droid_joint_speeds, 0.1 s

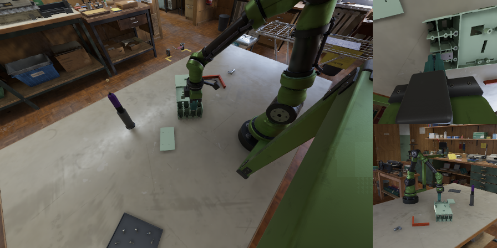R joints -2 15 22 124 -21 50 -35, 308 122 85, 0 0 -100, 78 -63 0, 7. Camera 31 449 536, 41 -41 -81, -71 -71 0

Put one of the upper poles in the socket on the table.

[0.02, -0.01, 0.02, 0.05, 0.01, -0.06, -0.07, 1.00]
